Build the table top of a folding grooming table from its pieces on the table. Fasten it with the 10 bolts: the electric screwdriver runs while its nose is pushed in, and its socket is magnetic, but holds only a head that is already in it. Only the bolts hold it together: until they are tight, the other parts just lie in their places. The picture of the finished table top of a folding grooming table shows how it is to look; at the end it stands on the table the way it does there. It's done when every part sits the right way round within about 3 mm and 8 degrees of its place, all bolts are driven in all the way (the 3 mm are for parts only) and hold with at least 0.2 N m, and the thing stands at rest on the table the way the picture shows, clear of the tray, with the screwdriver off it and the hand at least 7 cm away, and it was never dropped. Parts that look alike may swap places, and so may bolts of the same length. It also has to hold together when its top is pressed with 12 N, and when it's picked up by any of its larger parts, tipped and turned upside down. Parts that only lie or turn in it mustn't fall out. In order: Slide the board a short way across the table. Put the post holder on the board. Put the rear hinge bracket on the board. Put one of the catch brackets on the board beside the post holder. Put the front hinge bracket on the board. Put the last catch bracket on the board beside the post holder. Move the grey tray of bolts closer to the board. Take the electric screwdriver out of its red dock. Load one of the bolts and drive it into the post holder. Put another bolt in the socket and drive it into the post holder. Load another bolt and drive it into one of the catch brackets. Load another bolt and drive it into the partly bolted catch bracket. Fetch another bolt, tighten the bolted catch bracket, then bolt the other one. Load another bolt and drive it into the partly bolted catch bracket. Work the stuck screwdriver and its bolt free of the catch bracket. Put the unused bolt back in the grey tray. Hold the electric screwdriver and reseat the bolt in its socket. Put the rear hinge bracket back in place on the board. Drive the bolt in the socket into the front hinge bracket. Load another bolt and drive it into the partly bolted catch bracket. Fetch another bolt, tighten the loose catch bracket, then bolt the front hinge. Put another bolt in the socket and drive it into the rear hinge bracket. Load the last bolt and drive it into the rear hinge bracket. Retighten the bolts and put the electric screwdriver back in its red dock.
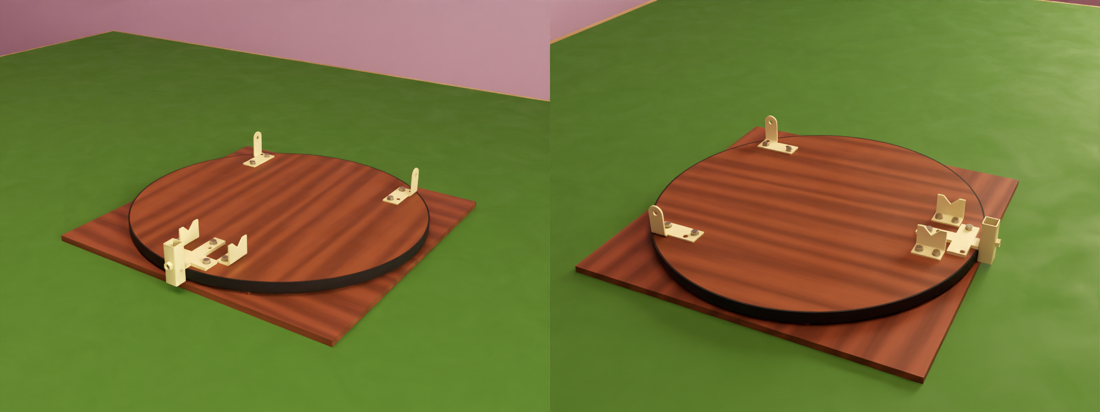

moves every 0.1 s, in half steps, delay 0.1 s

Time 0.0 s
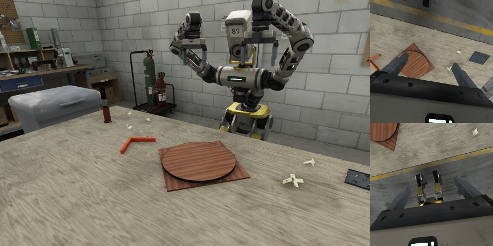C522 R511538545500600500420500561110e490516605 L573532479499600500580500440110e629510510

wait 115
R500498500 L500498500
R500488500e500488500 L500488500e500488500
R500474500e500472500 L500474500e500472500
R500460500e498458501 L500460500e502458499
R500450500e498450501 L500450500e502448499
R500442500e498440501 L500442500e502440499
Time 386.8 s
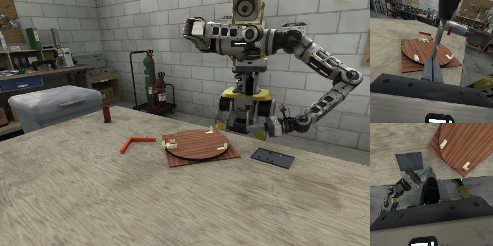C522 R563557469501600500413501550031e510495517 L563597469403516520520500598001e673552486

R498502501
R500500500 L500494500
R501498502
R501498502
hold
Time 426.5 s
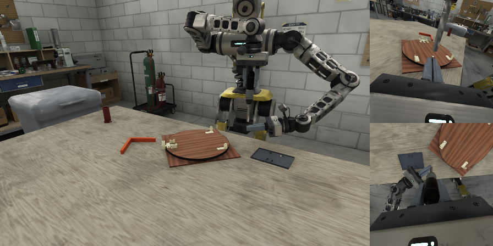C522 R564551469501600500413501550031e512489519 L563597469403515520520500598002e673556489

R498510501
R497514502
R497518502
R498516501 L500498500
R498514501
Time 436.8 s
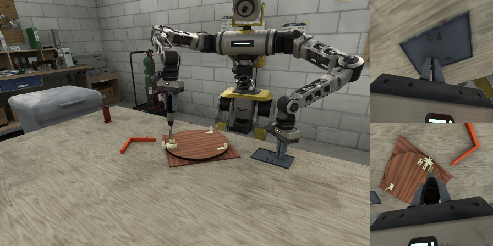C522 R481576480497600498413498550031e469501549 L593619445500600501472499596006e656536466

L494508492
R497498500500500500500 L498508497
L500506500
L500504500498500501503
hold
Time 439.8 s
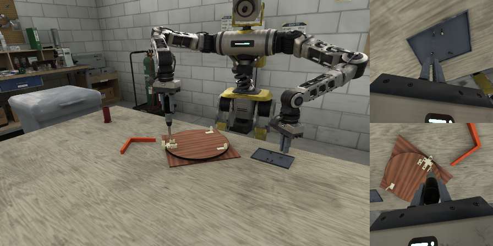C522 R479576480500600500413501550031e468502549 L595613444500600501472499596008e660534466

hold
hold
hold
hold
L500504500500504500500
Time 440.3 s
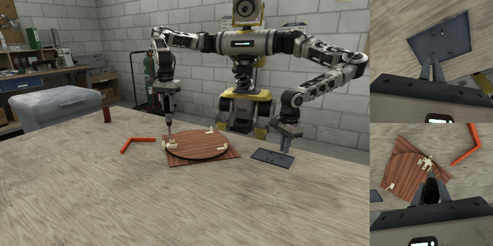C522 R479576480500600500413501550031e468502549 L595613444500600501472499596008e660534466

R500500500 L500510500500508500500
R500502500 L499520498500512500500
R500504500 L499526498500514500500
R500506500 L499528498500512500500e490504497
R500508500 L500524500
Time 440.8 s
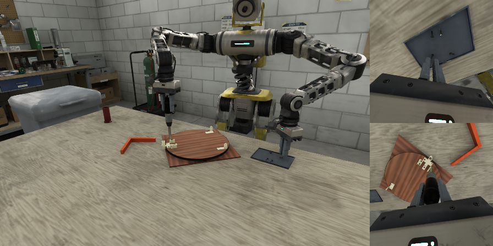C522 R479577480500600500413500550031e468502549 L595617444500600501480499598008e658535466

R500510500 L499516498500502500503
R500510500 L500510500500500500503
L498504501500500500496
hold
L498504501
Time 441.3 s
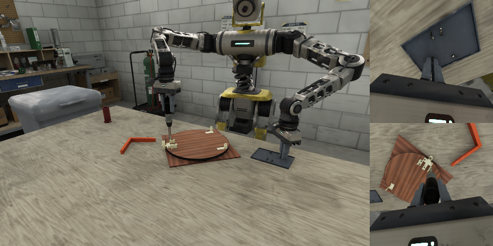C522 R479577480500600499413500550031e469502548 L595620444500600500482500598005e657536466

hold
L498504501501500502495
hold
hold
hold
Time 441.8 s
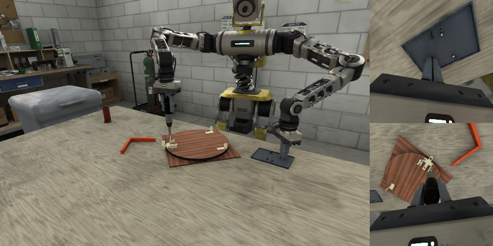C522 R479577480500600499413501549031e468502548 L595620444499600501482499598002e657536466

R500510503
hold
R500510503
R498510504
hold
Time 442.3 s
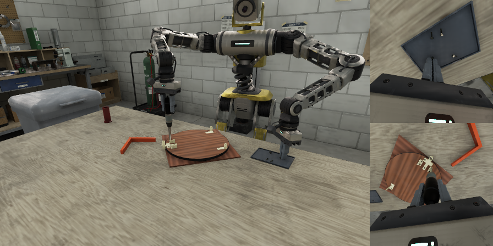C522 R479577480500600499413501549031e468502549 L595620444499600500482499598002e657536466

R497512502
hold
R499508498
hold
R499508498
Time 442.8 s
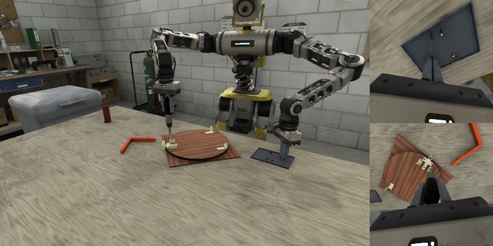C522 R479578480501600500413501550030e468503548 L595620444499600500482499598002e657536466

R498510501
hold
hold
hold
R501512504
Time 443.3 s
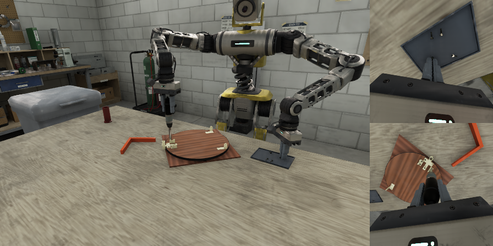C522 R479578479500600499413501550031e468503548 L595620444499600501482499598002e657536466

hold
hold
hold
R500512503
R498512501
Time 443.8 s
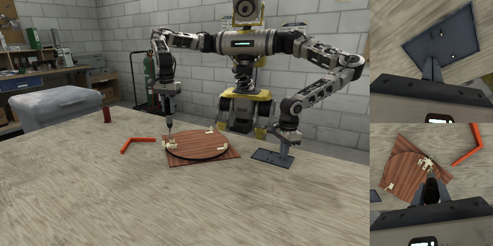C522 R479578480500600499413501548030e468503549 L595620444499600501482499598002e657536466

R501512504
hold
hold
R498510501498504497490
R498510504497504500490
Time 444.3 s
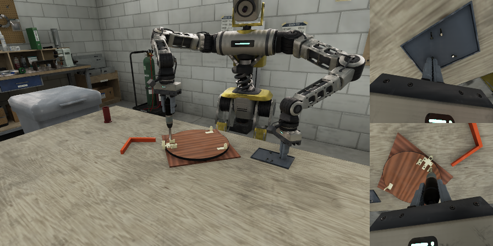C522 R479579479500600501412500548031e469503547 L595620444499600501482499598002e657536466

R500510503498502501490
hold
R502508499503502498490
R501510502502504496490
R500508503499502496490
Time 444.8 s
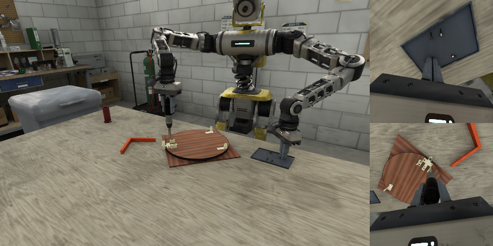C522 R479579479498600500413499548030e469503548 L595620444499600501483499598002e657536466

R498506507
R500504507
R502500503
R503502500
R504502502
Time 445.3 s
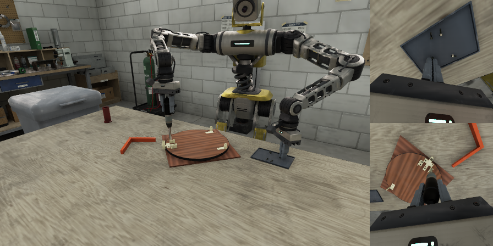C522 R479578480501600497413503549031e468503550 L595620444500600501483499598002e657536466

hold
hold
hold
hold
hold
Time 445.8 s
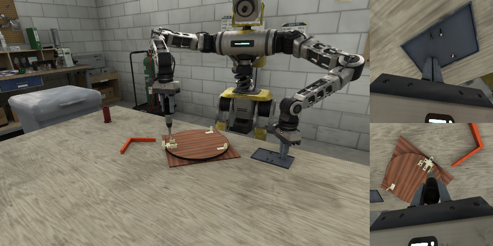C522 R479578480501600496413503549031e467503550 L595620444499600501483499598002e657536466

hold
L501500502
L503492500
L502480499
L497470500500502503500
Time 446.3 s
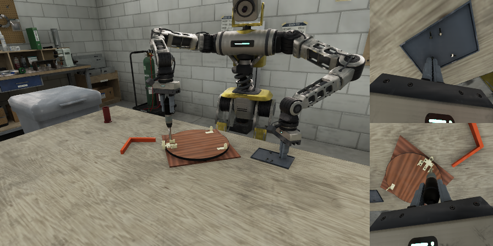C522 R479578480501600497413503549030e468503550 L595620444499600501483499598002e658535466

L492466506501504512500
R503502500507500502490 L485468513505506524500
R503502500507500502490 L477474522508510539500
R504502502507500502490 L468478531508512551500
R502502503507500502490 L462480535506514560500
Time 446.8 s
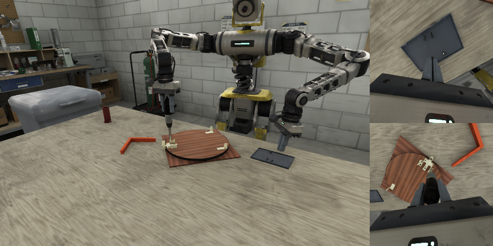C522 R479578480501600497413503549030e468503550 L592612447483598504488494599002e665532469

L458480538506516562500
L460480537504516564500
L462478535503514565500
L465476533502510563500
R503502500 L468476534500508562500
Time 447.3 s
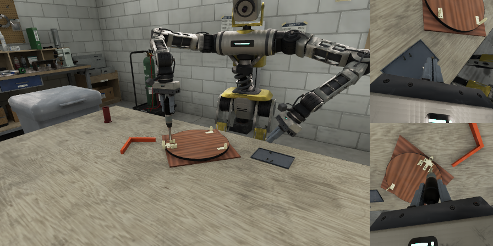C522 R479578480502600497413503550030e468503550 L581606457434574514507488599002e676533477

L468476534499508563500
L468476534497508564500
L465476530497506557500
R503502500505500504500 L462476525497504547500
L458482521498502531500
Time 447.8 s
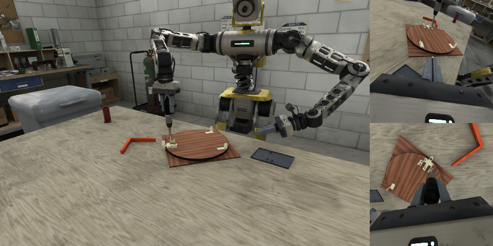C522 R479578480502600497413503550030e468503550 L573599466406529519519496598002e678547487

L459490515499500516500
R501502502 L467496509499500506500
R501504502 L479498505
R501502502
L498500501
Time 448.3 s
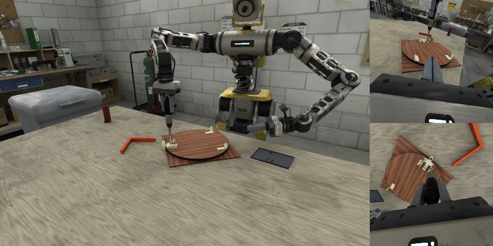C522 R479578480501600497413502550030e468503550 L564597469403515520520500598002e673555489

hold
hold
hold
R503504500
R501502502
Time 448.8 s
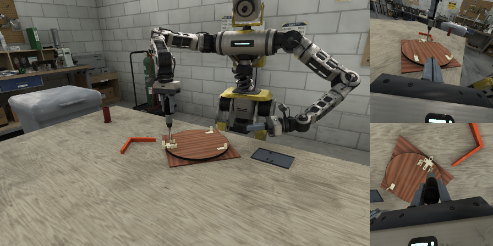C522 R479578480501600497413503550029e468503550 L563597469403515520520500598002e673555489

R501502502505500504490
R501502502505500504490
R500502500505500504490
hold
hold
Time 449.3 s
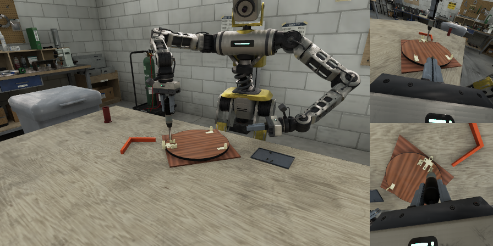C522 R479578480502600497413503550030e468503550 L563597469403515520520500598002e673555489

hold
R501504502504500502500
hold
hold
hold
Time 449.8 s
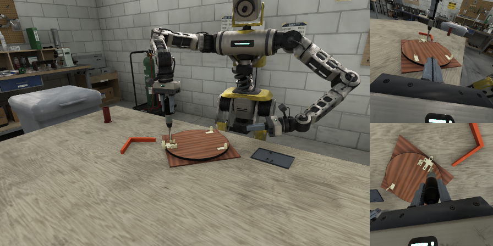C522 R479578480502600497413503550030e468503550 L563597469403515520520500598002e673555489

hold
hold
hold
R500504500505500504490
R500504500505500504490
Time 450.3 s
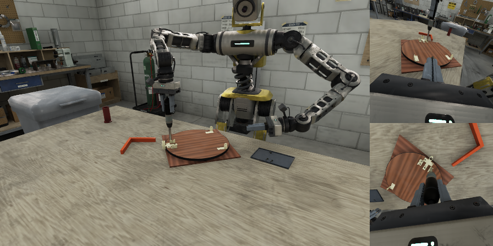C522 R479578480502600498413503550030e468503550 L563597469403515520520500598002e673555489

R500504500504500502470
hold
hold
hold
hold
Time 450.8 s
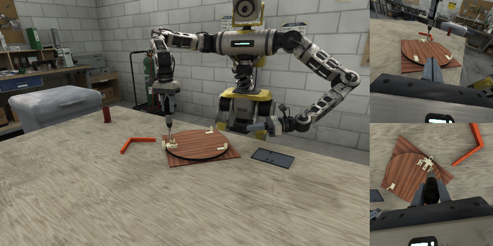C522 R479578480502600498413503550030e468503550 L563597469403515520520500598002e673555489

hold
hold
hold
hold
hold
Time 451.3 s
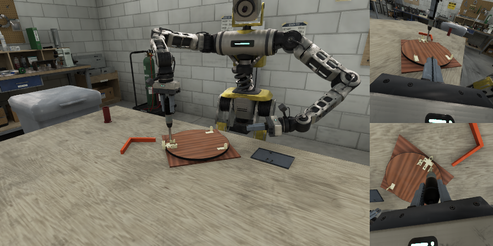C522 R479578480502600498413503550030e468503550 L563597469403515520520500598002e673555489

hold
hold
hold
hold
hold
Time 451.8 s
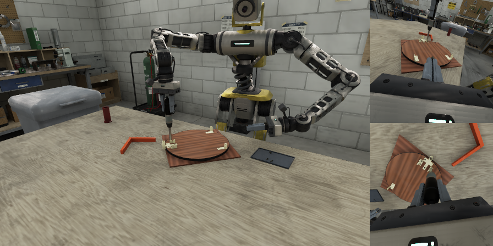C522 R479578480502600498413502550030e468503549 L563597469403515520520500598002e673555489

hold
hold
hold
hold
hold
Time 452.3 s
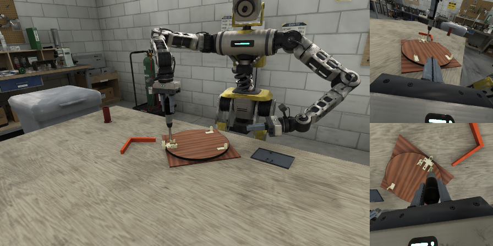C522 R479578480502600498413503550030e468503550 L563597469403515520520500598002e673555489

hold
hold
hold
hold
hold
